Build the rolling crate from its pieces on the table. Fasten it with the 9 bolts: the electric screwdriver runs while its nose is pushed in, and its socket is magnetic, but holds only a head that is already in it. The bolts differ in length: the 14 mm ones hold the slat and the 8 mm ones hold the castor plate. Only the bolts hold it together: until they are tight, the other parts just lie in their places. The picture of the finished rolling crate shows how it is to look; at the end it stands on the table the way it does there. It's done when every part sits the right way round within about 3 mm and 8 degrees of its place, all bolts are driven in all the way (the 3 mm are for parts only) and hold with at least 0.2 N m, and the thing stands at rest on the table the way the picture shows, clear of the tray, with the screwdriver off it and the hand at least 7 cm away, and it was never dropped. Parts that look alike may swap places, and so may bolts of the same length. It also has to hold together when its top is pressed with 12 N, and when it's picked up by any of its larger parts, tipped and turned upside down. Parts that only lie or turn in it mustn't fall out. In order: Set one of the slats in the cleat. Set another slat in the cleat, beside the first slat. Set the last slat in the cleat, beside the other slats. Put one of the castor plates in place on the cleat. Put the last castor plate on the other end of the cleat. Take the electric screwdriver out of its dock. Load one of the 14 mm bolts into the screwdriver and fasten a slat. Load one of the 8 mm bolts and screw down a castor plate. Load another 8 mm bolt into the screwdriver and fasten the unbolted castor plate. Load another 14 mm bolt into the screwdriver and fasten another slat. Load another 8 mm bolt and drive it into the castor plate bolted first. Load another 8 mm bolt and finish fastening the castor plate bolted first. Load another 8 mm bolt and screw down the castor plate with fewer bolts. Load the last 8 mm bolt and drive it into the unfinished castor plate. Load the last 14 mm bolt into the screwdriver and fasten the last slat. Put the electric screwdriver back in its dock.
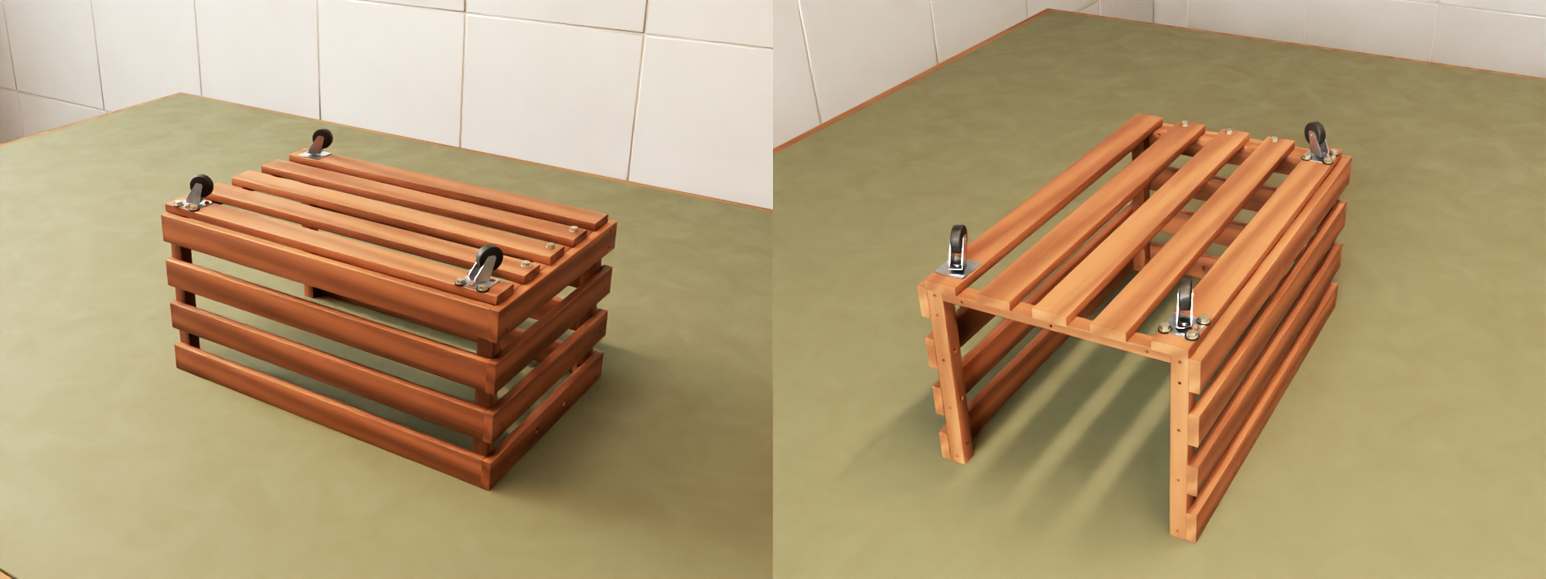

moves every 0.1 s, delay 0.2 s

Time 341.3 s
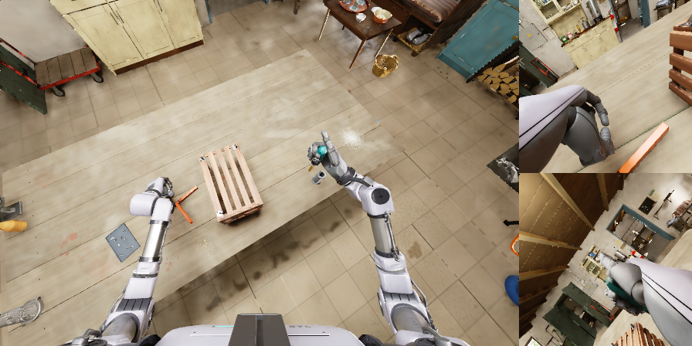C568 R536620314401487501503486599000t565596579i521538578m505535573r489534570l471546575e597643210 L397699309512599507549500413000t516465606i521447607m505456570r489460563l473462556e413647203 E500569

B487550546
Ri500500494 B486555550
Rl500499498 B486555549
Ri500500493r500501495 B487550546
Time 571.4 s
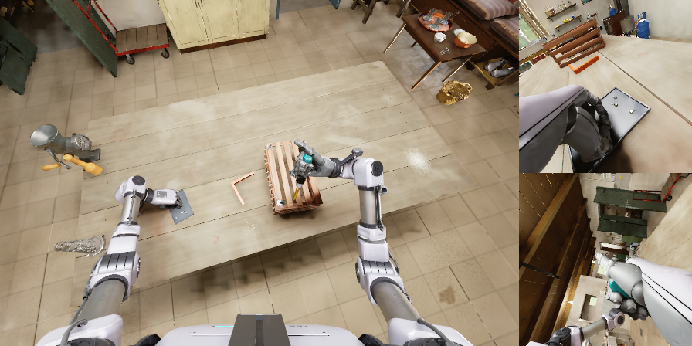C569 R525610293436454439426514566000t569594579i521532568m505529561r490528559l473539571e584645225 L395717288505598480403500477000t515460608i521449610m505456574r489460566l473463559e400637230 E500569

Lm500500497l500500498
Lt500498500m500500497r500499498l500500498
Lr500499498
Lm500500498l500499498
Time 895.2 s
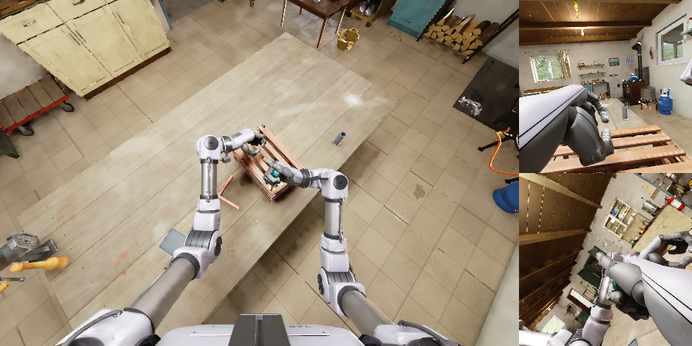C569 R505625287422487438439489579000t568594580i521532566m505529560r490527557l473539570e562649217 L506655336568573492445544429002t515466608i522442609m505456574r489460566l473463560e462639244 E500569

R500502500500500499500
hold
R500500500
R500500500
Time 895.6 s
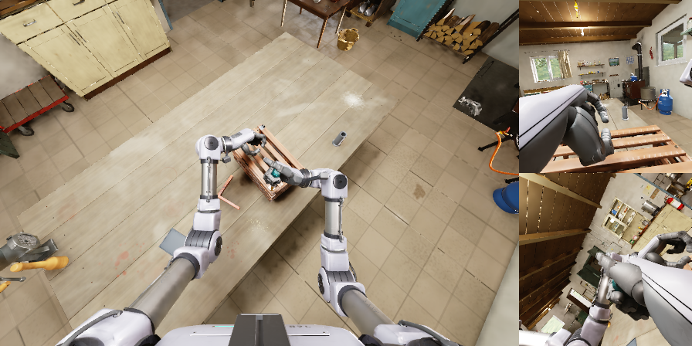C569 R506626288422487438439490579000t568594580i521532566m505529560r490527557l473539570e562649217 L506655336568573492445544429002t515466608i522442609m505456574r489460566l473463560e462639244 E500569

R499501500
R499501500
R500501500
R501501500
R501502500
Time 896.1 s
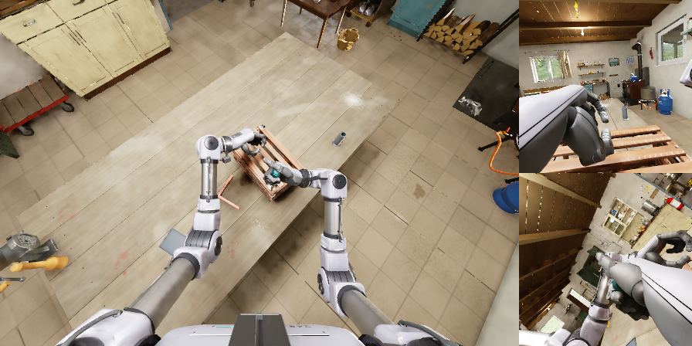C569 R505626287422487438439490579000t568594580i521532566m505529560r490527557l473539570e562649217 L506655336568573492445544429002t515466608i522442609m505456574r489460566l473463560e462639244 E500569

R500502499
R500502500
R500502500
hold
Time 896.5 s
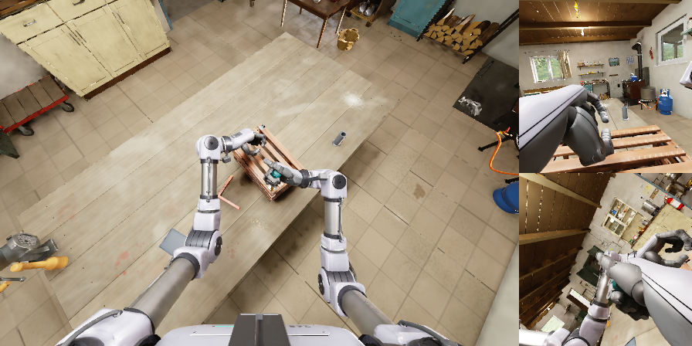C569 R506627287422487438439490579000t568594580i521532566m505529560r490527557l473539570e562649217 L506655336568573492445544429002t515466608i522442609m505456574r489460566l473463560e462639244 E500569

hold
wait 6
R500501500 L497500501500500502500t500499500
R499503500 L490500502500498505500
R499505500 L479500503500496510500
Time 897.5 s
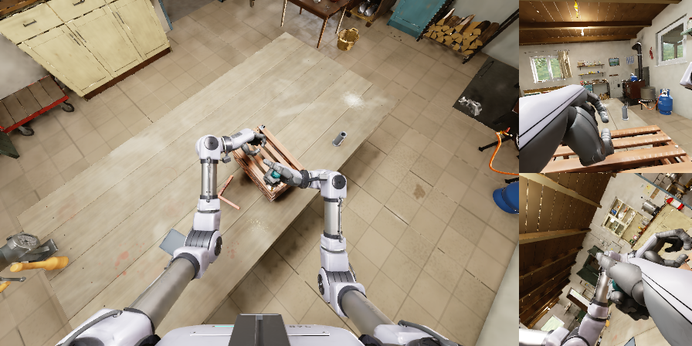C569 R505628287422487438439489579000t568594580i521532566m505529560r490527557l473539570e562649217 L506655336568573492445544429002t515466608i522442609m505456574r489460566l473463560e462639244 E500569

R500507500 L468500503500494516500
L458502505501492521500
L452506506501491525500
R500504500l500500496 L450510506500491526500
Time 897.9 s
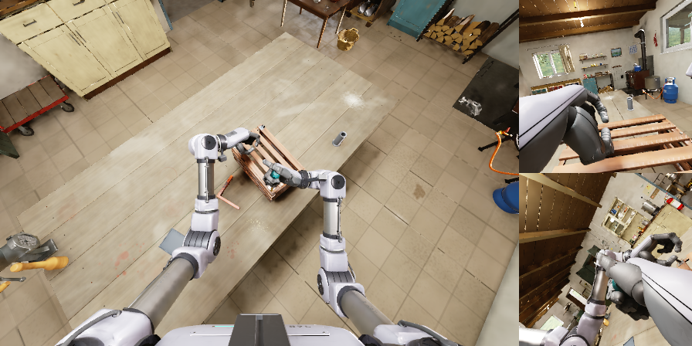C569 R505629287422488438439489579000t568594580i521532566m505529560r490527557l473539570e562649217 L497655337557582495443535426001t516465608i522442609m505456574r489460566l473463560e460639244 E500569

R501504500 L451514507500490526500
L456520507501491524500
L462528506501492522500
L471537504500494517500
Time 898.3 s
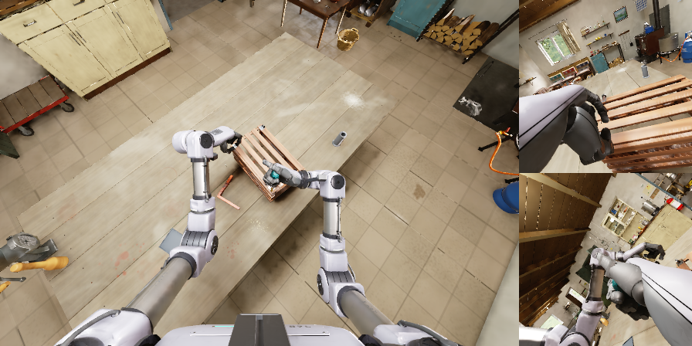C569 R505629287422488438439489579000t568594580i521532566m505529560r490527557l473538570e562649217 L475660340525597501444515418001t516465608i522442609m505456574r489460566l473463560e459639245 E500569

L480546502500496512500
L487552501500498508500
L493553500501499505500
L495554500501499503500
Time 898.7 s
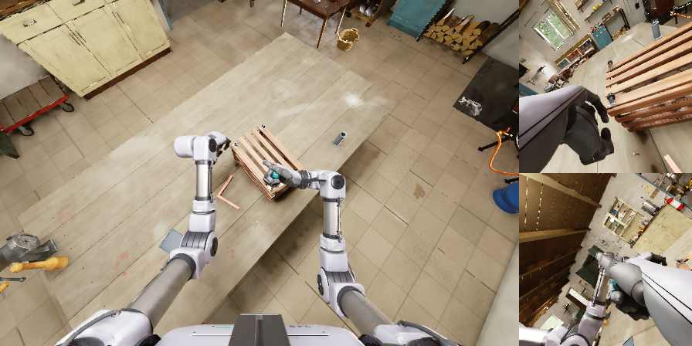C569 R505629287422488438439489579000t568594580i521532566m505529560r490527557l473538570e562649217 L461675342500600503450502414001t516465608i522442609m505456574r489460566l473463560e458640243 E500569

L495552499
L495546501501500502500
L495538502
L495525503500499501500
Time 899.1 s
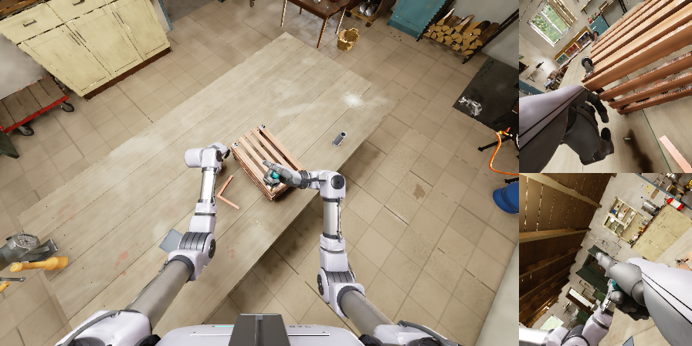C569 R505629287422488438439489579000t568594580i521532566m505529560r490527557l473538570e562649217 L458697342495600503451500413001t516465608i522442609m505456574r489460566l473462560e456641242 E500569

L495514502
L497506502
hold
hold
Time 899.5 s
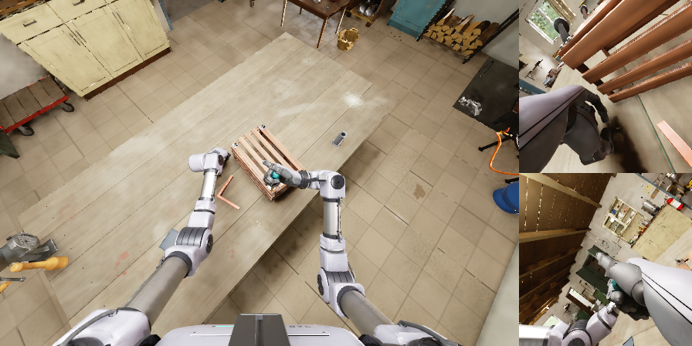C569 R505629287422488438439489579000t568594580i521532566m505529560r490527557l473538570e562649217 L455709344494600503452499412001t516465608i522442609m505456574r489460566l473462560e454639245 E500569

hold
hold
hold
hold
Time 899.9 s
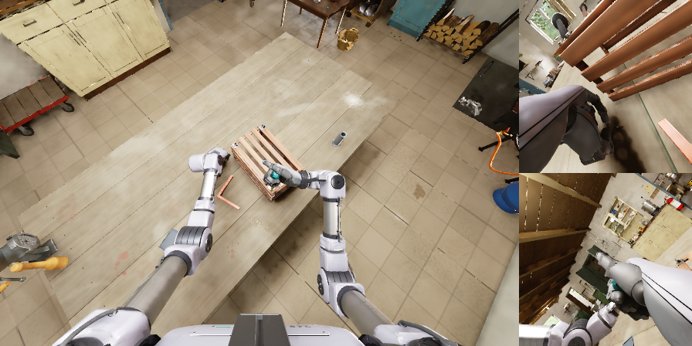C569 R505629287422488438439489579000t568594580i521532566m505529560r490527557l473538570e562649217 L455709344494600503452499412001t516465608i522442609m505456574r489460566l473462560e454639246 E500569

hold
hold
hold
hold
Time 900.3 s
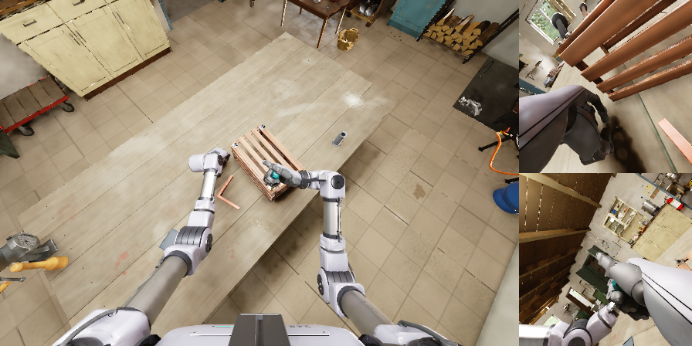C569 R505629287422488438439489579000t568594580i521532566m505529560r490527557l473538570e562649217 L455709344494600503452499412001t516465608i522442609m505456574r489460566l473463560e454639246 E500569

hold
hold
hold
hold
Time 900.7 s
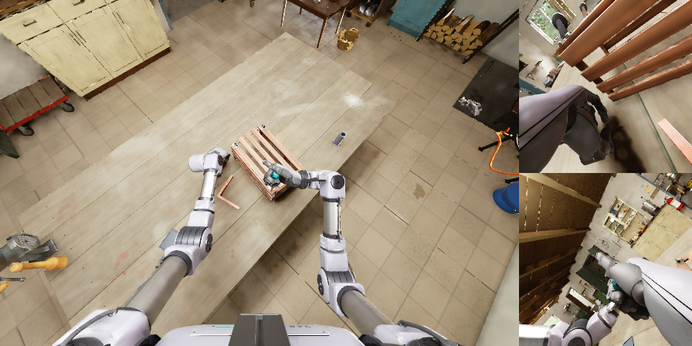C569 R505629287422488438439489579000t568594580i521532566m505529560r490527557l473538570e562649217 L455709344494600503452499412001t516465608i522442609m505456574r489460566l473462560e454639246 E500569

hold
hold
hold
hold
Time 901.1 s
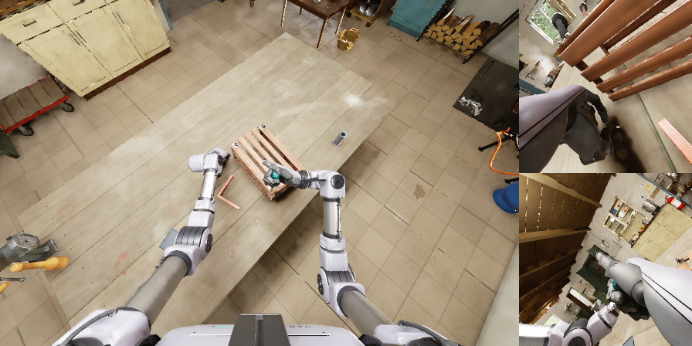C569 R505629287423488438439489578000t568594580i521532566m505529560r490527556l473538570e562649217 L455709344494600503452499412001t516465608i522442609m505456574r489460566l473463560e454639246 E500569

hold
hold
hold
hold
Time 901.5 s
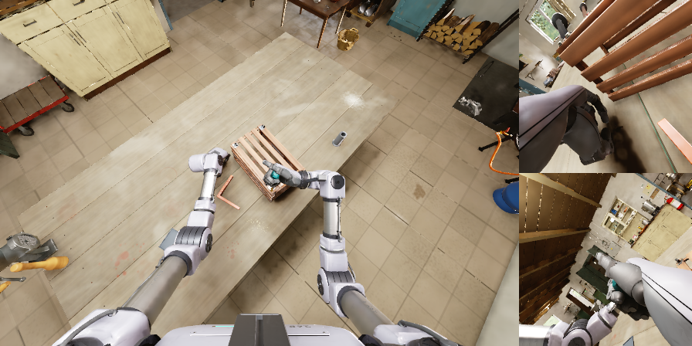C569 R505629287422488438439489579000t568594580i521532566m505529560r490527556l473538570e562649217 L455709344494600503452499412001t516465608i522442609m505456574r489460566l473463560e454639246 E500569

hold
hold
hold
hold
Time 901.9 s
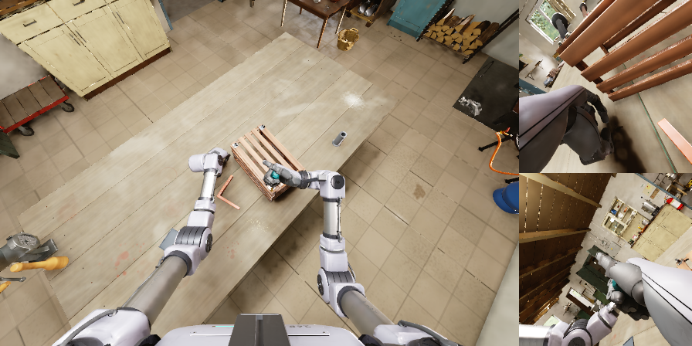C569 R505629287422488438439489579000t568594580i521532566m505529560r490527556l473538570e562649217 L455709344494600503452499412001t516465608i522442609m505456574r489460566l473463560e454639246 E500569

R501501500
R501498500
R500497500
R500499500
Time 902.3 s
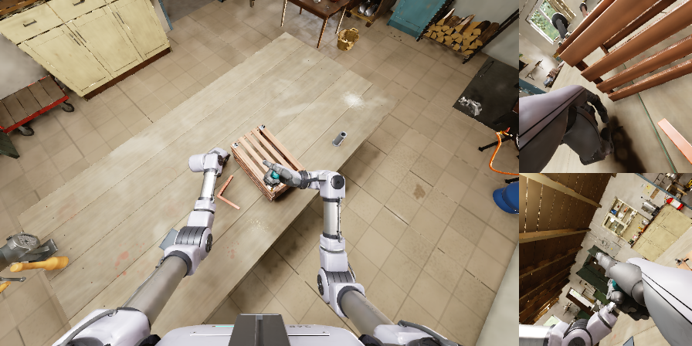C569 R505629287422488438439489579000t568594580i521532566m505529560r490527556l473538570e562649217 L455709344494600503452499412001t516465608i522442609m505456574r489460566l473463560e454639246 E500569

hold
hold
hold
hold
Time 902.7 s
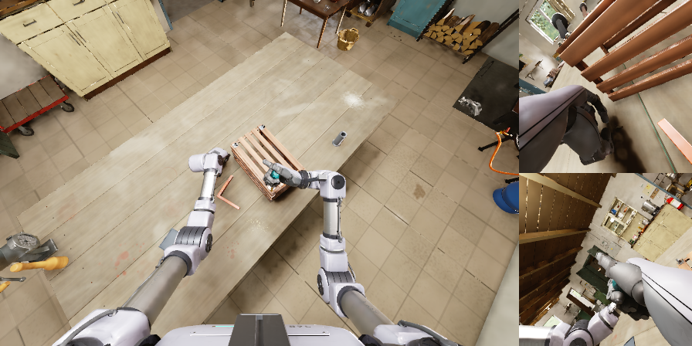C569 R505628287422487438439490579000t568594580i521532566m505529560r490527556l473538570e562649217 L455709344494600503452499412001t516465608i522442609m505456574r489460566l473462560e454639246 E500569

hold
hold
hold
R502500497502500500500
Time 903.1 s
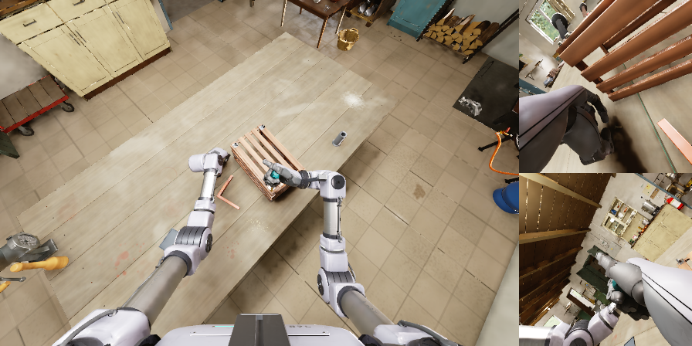C569 R505628287422487438439489579000t568594580i521532566m505529560r490527556l473538570e562649217 L455709344494600503452499412001t516465608i522442609m505456574r489460566l473463560e454639246 E500569

R504501493504500502500
R505501489507500503500
R507502486509500504500
R508502484510500505500
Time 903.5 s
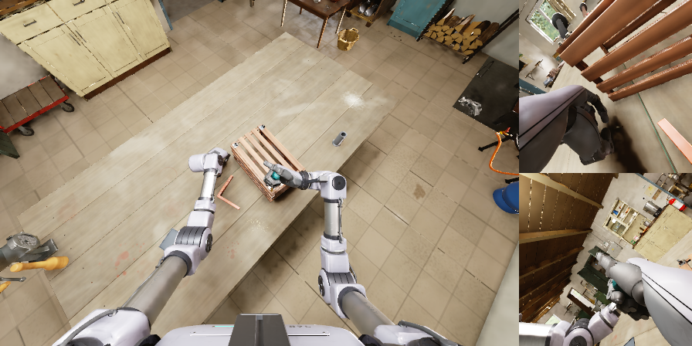C569 R506629286423488438439486578000t568594580i521532566m505529560r490527556l473538570e563649216 L455709344494600503452499412001t516465608i522442609m505456574r489460566l473463560e454639246 E500569

R508502483511500505500
R508502483511500505500
R508503484511500505500
R507504484511500505500
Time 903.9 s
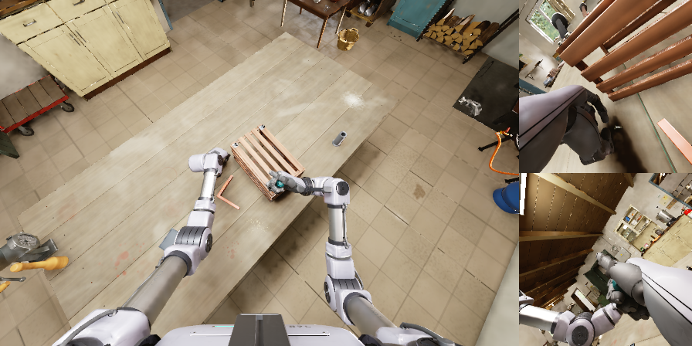C569 R509630279423491436441471575000t568594580i521532566m505529560r490527556l473538570e567649211 L455709344494600503452499412001t516465608i522442609m505456574r489460566l473462560e454639246 E500569

R507506485511500504500
R505504489508499503500
R503501495505499501500
R501499499 L500500500
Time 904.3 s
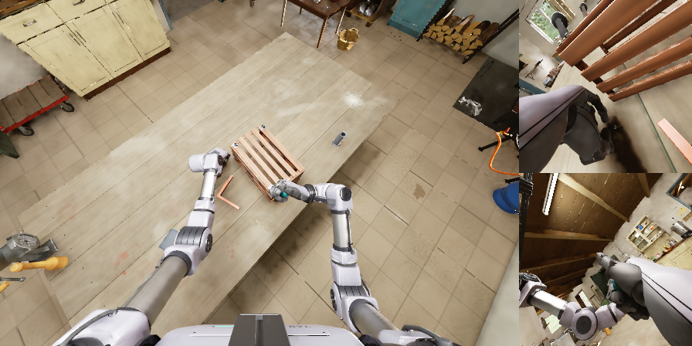C569 R512632272424495436444456570000t568594580i521532566m505529560r490527556l473538570e571649206 L455709344494600503452499412001t516465608i522442609m505456574r489460566l473463560e454639246 E500569

R500497498
R501495496
R501493494
R501494496
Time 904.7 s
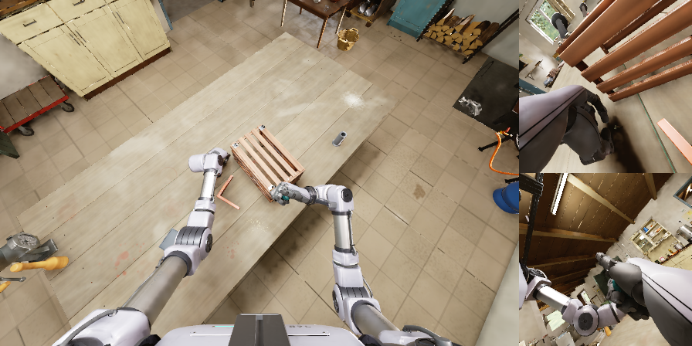C569 R513632270424497435444453568000t568594580i521532566m505529560r490527556l473538570e572649206 L455709344494600503452499412001t516465608i522442609m505456574r489460566l473462560e454639246 E500569

R500497498500500500500
hold
hold
hold
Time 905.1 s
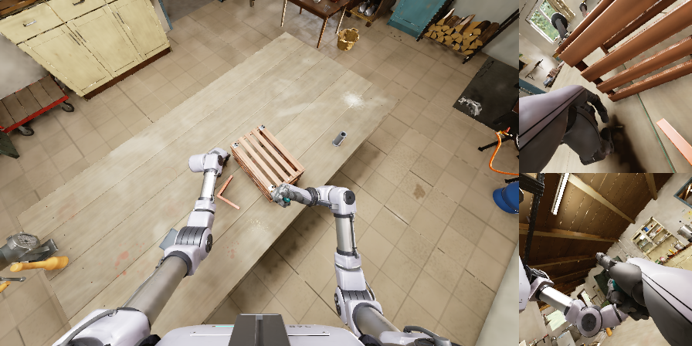C569 R513630269424497435444453568000t568594580i521532566m505529560r490527556l473538570e573649204 L455709344494600503452499412001t516465608i522442609m505456574r489460566l473463560e454639246 E500569

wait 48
L501502500501501500500
L503504499501502500500
L503505498500502500500
L503505499500502500500
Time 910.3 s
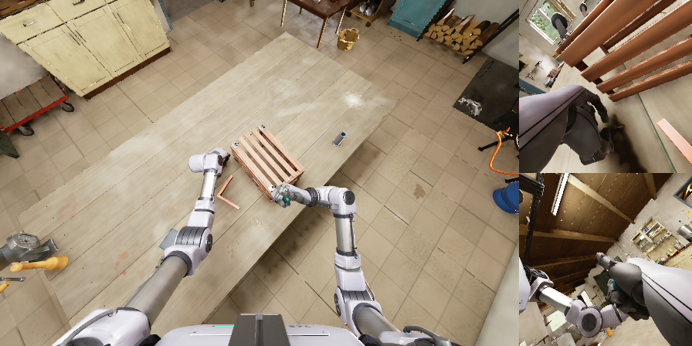C569 R513630269424496435444453568000t568594580i521532566m505529560r490527556l473538570e573649204 L455709344494600503451500413001t516465608i522442609m505456574r489460566l473463560e454639246 E500569

L502505499500502500500
L502505498500502500500
L502505499500502500500
L502505500
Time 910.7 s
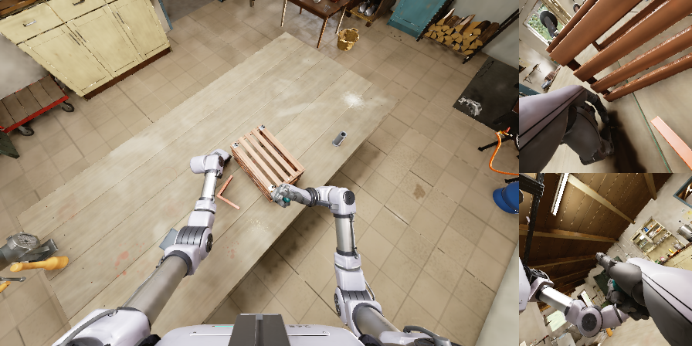C569 R513630269424496435444453568000t568594580i521532566m505529560r490527556l473538570e573649204 L456712343494600504448500414001t516465608i522442609m505456574r489460566l473462560e454639246 E500569

L501505500
L501505500
L501503501
hold
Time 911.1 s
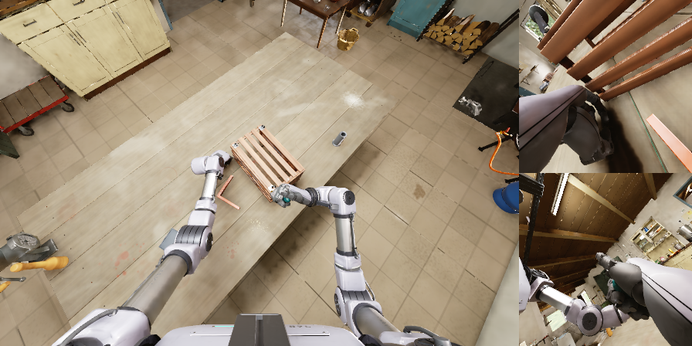C569 R513630269424496435444453568000t568594580i521532566m505529560r490527556l473538570e573649204 L457714343494600504447500415001t516465608i522442609m505456574r489460566l473462560e455638247 E500569

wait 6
L499502499
hold
L499503499
L500502499t500501500i500501500
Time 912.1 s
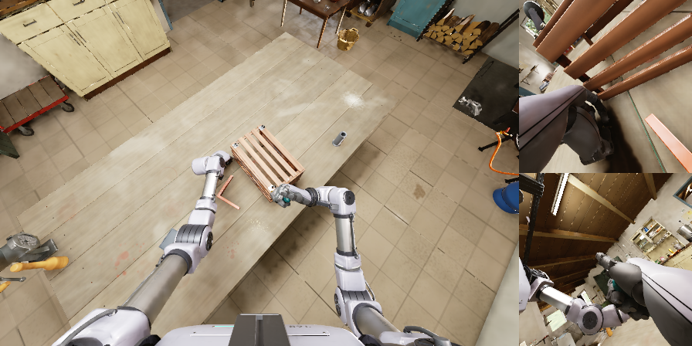C569 R513630269424496435444453568000t568594580i521532566m505529560r490527556l473538570e573649204 L457715343494600504447500415000t516465608i522442609m505456574r489460566l473462560e455638247 E500569

Li500501501
Lt500499501i500502501
L499501499t500496501i500504501
Li500505500
Lt500496500i500505500
Lt500496500i500505500
Lt500499500
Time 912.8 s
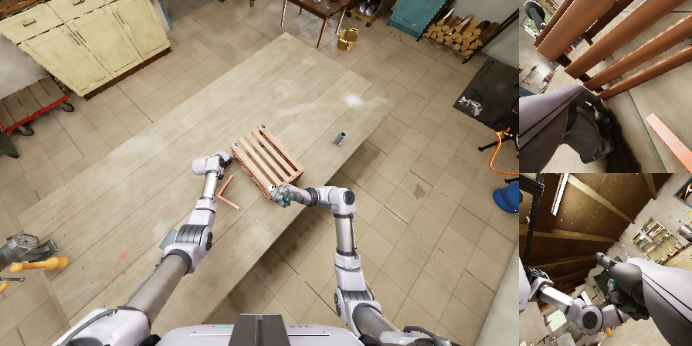C569 R513630269424496435444453568000t568594580i521532566m505529560r490527556l473538570e573649204 L457715343494600504447500415000t516462608i522446610m505456574r489460566l473463560e454638247 E500569

Lt500499499i500501499m500500499r500500499l500500499
Lm500500497r500500498l500500498
L500501499r500500497l500500497
Lt501498499i500502499m500500497
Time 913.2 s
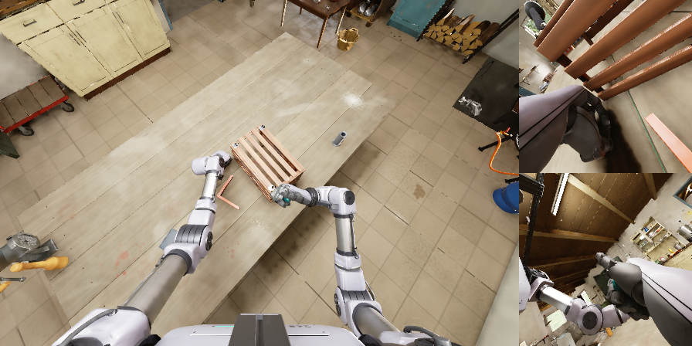C569 R513630269424496435444453568000t568594580i521532566m505529560r490527556l473538570e573649204 L457715343494600504447500415000t515460608i521449609m505456574r489460565l473462559e454638247 E500569

Lm500500497r500499498l500499498
Lr500499498
hold
hold
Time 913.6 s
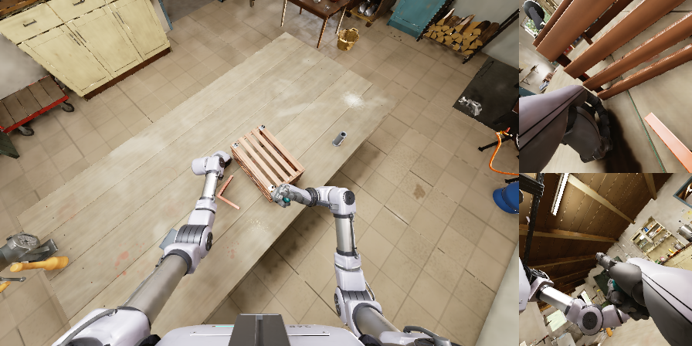C569 R513630269424496435444453568000t568594580i521532566m505529560r490527556l473538570e573649204 L457715343494600504447500415000t515460608i521449609m505456570r489459562l473462556e454638247 E500569

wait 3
Ll500500499
L500499500m500500499
L500497500r500500499
L500495500
L500493500
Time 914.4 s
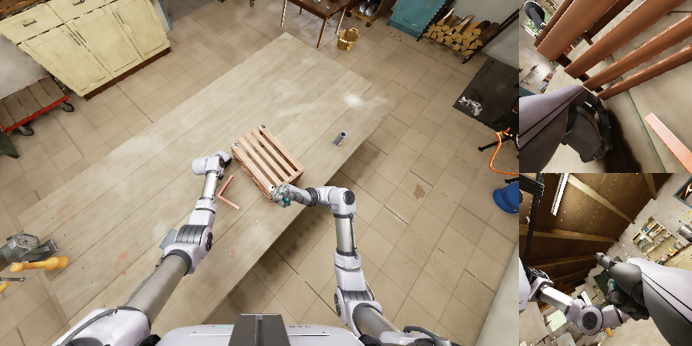C569 R513630269424496435444453568000t568594580i521532566m505529560r490527556l473538570e573649204 L457715342494600504447500415000t516460608i521449609m505456568r489459561l473462555e454638247 E500569

L500490500
L500488500
L500488500
L500490500
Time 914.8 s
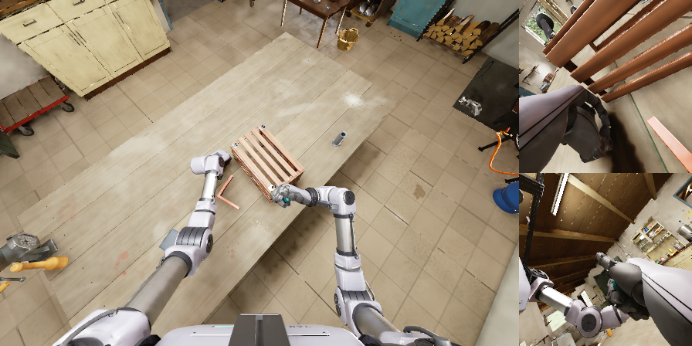C569 R513630269424496435444453568000t568594580i521532566m505529560r490527556l473538570e573649204 L457711342494600504447500415000t516460608i521449609m505456568r488459560l473462555e455639245 E500569

L500494501
hold
hold
L500500500
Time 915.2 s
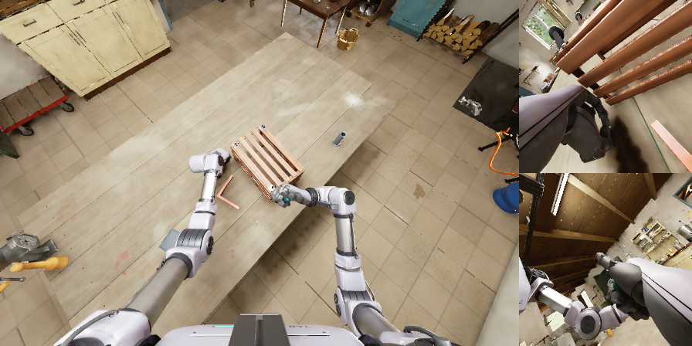C569 R513630269424496435444453568000t568594580i521532566m505529560r490527556l473538570e573649204 L457708342494600504447500415000t516460608i521449609m505456568r488459560l473462555e455640244 E500569

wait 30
Li500503499
hold
hold
hold
hold
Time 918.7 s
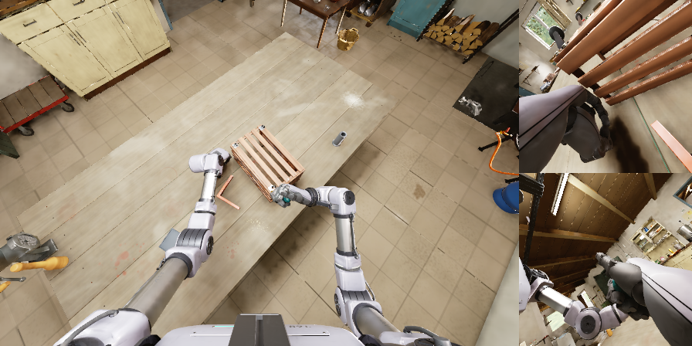C569 R513630269424496435444453568000t568594580i521532566m505529560r490527556l473538570e573649204 L457708342494600504447500415000t515460608i521449609m505456568r488459560l473462555e455640244 E500569

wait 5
R501499500 L500500499
R501496499 L497498494500497500500
R502491499501501500500 L493497487500493500500
R502483502500503499500 L487495476500487500500
R504477508499506499500 L482493467500482500500
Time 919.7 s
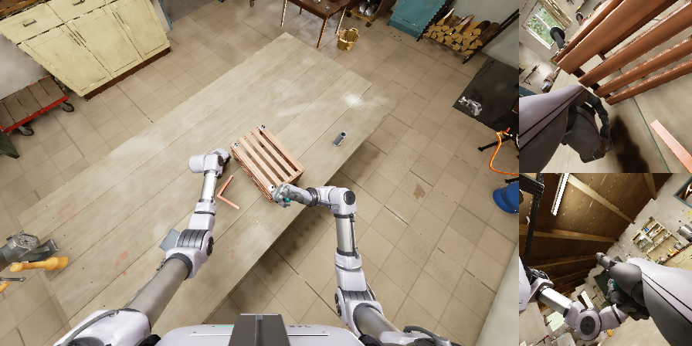C569 R514629269424496435444453568000t568594580i521532566m505529560r490527556l473538570e573649204 L457707342494600504448500414000t515460608i521449609m505456568r488459560l473462555e455640243 E500569

R505475517498511499500 L478492461500478500500i500502498
R506477526496516498500 L476493458500476500500
R505483536494520498500 L474493456500476500500
R504491541494523498500 L474495455500476500500
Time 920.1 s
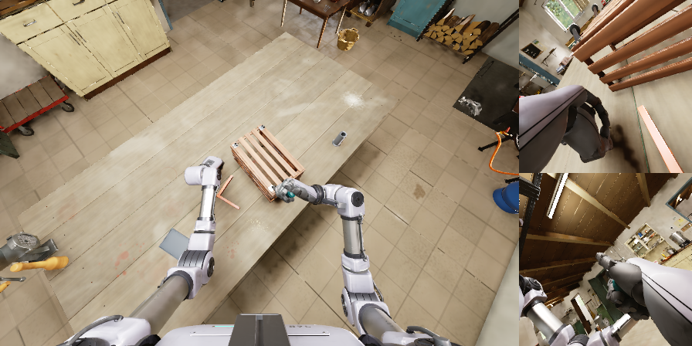C569 R515621273418496442450455574000t568594580i521532566m505529560r490527556l473538570e579648204 L449704328493600502471500404000t515460608i521449609m505456568r488459560l473462555e456647226 E500569

R504496540494523498500 L474496455499475500500
R505500533495520498500 L475497455499475500500
R504502525496515498500 L475497455500475501500
R502502516498510499500 L474498454500475501500
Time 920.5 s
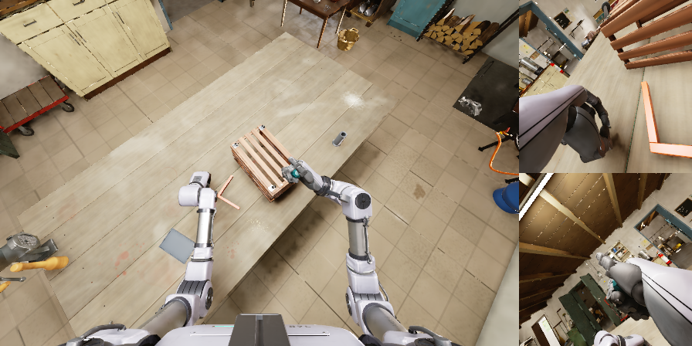C569 R517616290405495470474463589000t568594580i521532566m505529560r490527556l473538570e580647204 L438702309493600500507500400000t516460608i521449609m505456568r488459560l473462555e456650206 E500569

R501501508499505499500 L473499453499474500500
L472500454499474500500
L473502455499475501500
L473504453500475501500
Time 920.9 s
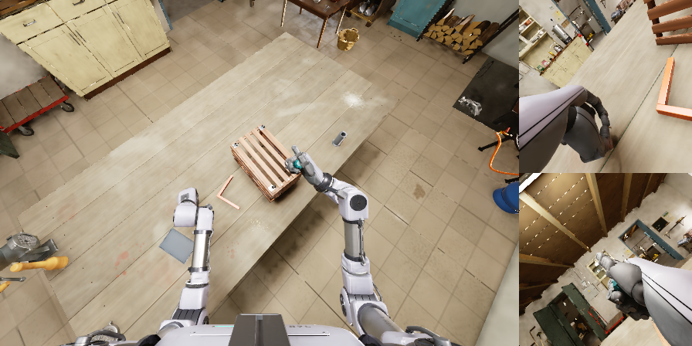C569 R518617298401496485487467594000t568594580i521532566m505529560r490527556l473538570e577648204 L428701289494600498543500410000t516460608i521449609m505456568r488459560l473462555e454648188 E500569

L474505454500475500500
L474506454499475500500
L474507457499476501500
L473510458499476501500
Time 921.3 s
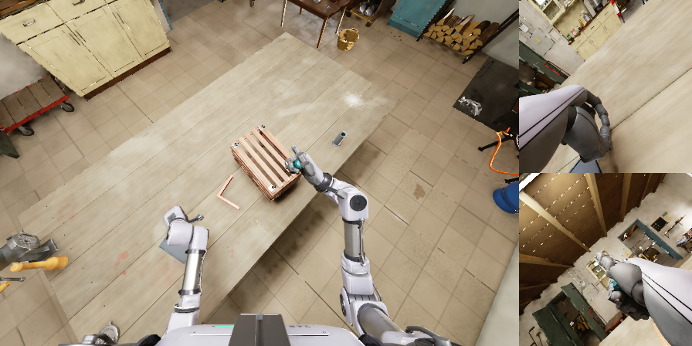C569 R518617298401496485488467594000t568594580i521532566m505529560r490527556l473538570e577648204 L416702269496600496573500432000t516460608i521449609m505456568r488459560l473462555e448645174 E500569

L476514463499479500500
L481517470500483500500
L489518481500488500500
L495517489499493500500
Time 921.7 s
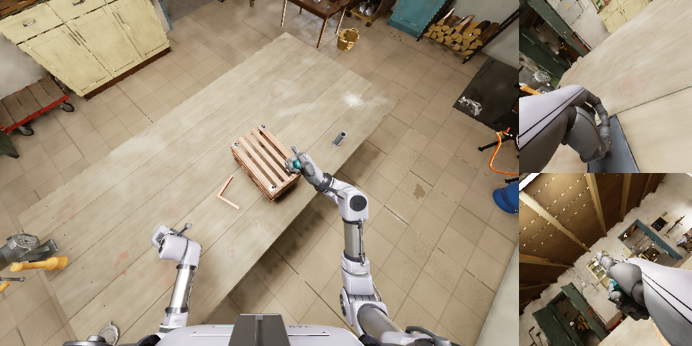C569 R518617298401496485488467594000t568594580i521532566m505529560r490527556l473538570e577648204 L405706251497600494592500460000t516460608i521449609m505456568r488459560l473462555e440640165 E500569

L498514496
L500509500
L501505500
L501503500
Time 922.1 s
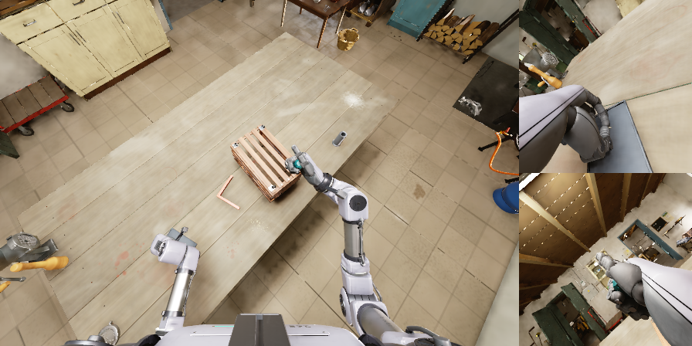C569 R518617298401496486488467594000t568594580i521532566m505529560r490527556l473538570e577648204 L402713246498600493596500472000t516460608i521449609m505456568r488459560l473462555e438640164 E500569

hold
Lt501499500
hold
hold
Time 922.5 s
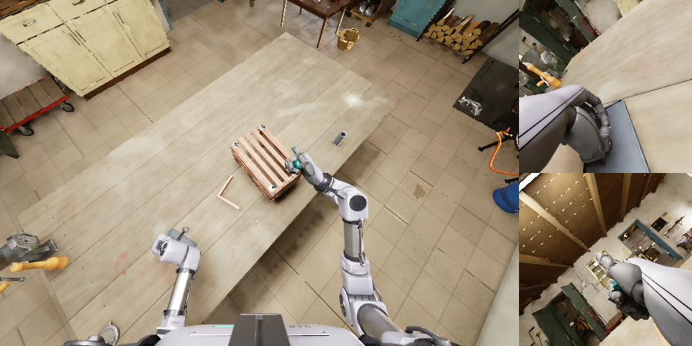C569 R518617298401496485488467594000t568594580i521532566m505529560r490527556l473538570e577648204 L402714246498600493596500472000t516460608i521449609m505456568r488459560l473462555e439640165 E500569

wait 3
Lt500499500i500501499
Lt500501500i500499500
hold
Li500499500
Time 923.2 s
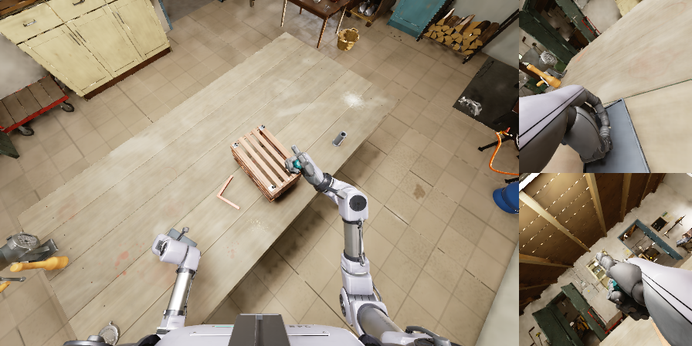C569 R518617298401496485488467594000t568594580i521532566m505529560r490527556l473538570e577648204 L402714246498600493596500472000t516460608i521449609m505456568r488459560l473462555e439640165 E500569

Lt500502500i500498500
Lt500502500
Lt500504500i500496500
Lt500504500i500496500
